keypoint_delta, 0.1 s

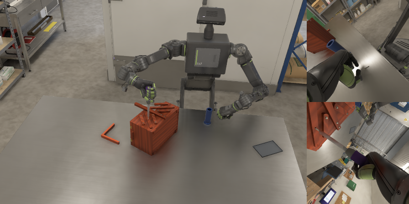R 8 959 1290, 33 26 -91, 90 19 38, 0, tips 35 62 103, 20 35 71, 5 35 70, -9 31 65, -21 37 54. L 485 1310 1572, 3 99 10, 98 0 -22, 2, tips 17 -35 107, 19 -59 108, 7 -44 74, -10 -41 66, -21 -39 59. Base. Camera 2090, 1 60 80, 100 -1 0

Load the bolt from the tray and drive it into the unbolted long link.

R500501500499500501499500501t499502499i501510484m500508487r499511485l501500500 L500500500t500500500i500501500m500500500r500500500l500500500 B500500500
